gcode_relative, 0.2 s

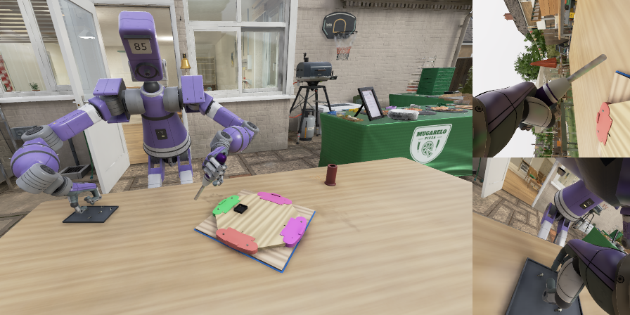R 436 -231 16, -7 9 -99, -90 43 10, 8, tips 17 30 106, 18 63 108, 6 43 74, -10 40 66. L 630 255 158, 82 36 -45, -52 78 -33, 0, tips 35 -63 102, 20 -36 70, 5 -35 69, -9 -32 63. Base. Camera 1214 188 464, -92 17 -36, 19 98 -3

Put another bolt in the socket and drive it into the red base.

T1 G91 G1 X0.0 Y0.0 Z0.0 A0.0 B0.0 C0.0 S8.4
T2 G91 G1 X-14.1 Y-41.9 Z-6.5 A-4.9 B0.3 C-4.0 S0.0
